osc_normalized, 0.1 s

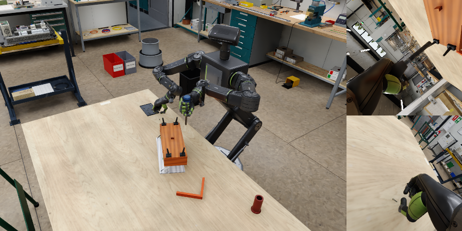R 410 -167 46, 3 -3 -100, 76 -65 4, 2, tips 17 34 106, 19 60 108, 6 43 74, -10 40 66, -21 39 60. L 500 285 331, 48 87 -11, -85 50 18, 0, tips 15 -44 124, 17 -53 123, 6 -42 79, -10 -38 77, -22 -37 74. Base. Camera 1193 1204 1103, -45 -69 -56, -84 54 2

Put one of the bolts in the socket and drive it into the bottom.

[0.001, 0.000, -0.004, 0.000, 0.000, 0.000, 0.96, 0.000, 0.000, 0.000, 0.000, 0.000, 0.000, 0.000, 0.000, 0.000, 0.000, 0.000, 0.000, 0.000, 0.000, 0.000, 0.000, 0.000, 0.000, 0.000, 0.000, 0.000, 1.00, 0.000, 0.000, 0.000, 0.000, 0.000, 0.000, 0.000, 0.000, 0.000, 0.000, 0.000, 0.000, 0.000, 0.000, 0.000, 0.000, 0.000, 0.000]
